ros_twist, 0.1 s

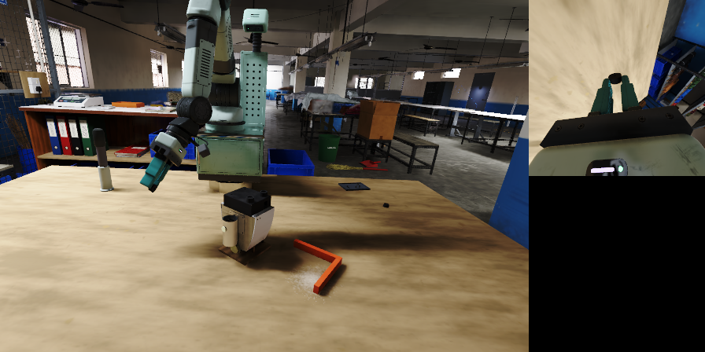R 449 -154 169, 49 -41 -77, 84 -1 54, 19. Camera 1076 125 413, -95 1 -32, 0 100 4

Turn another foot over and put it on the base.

twist: {linear: {x: -0.013, y: 0.108, z: 0.022}, angular: {x: -0.60, y: -0.07, z: 0.39}}
gripper: {position: 0.014}
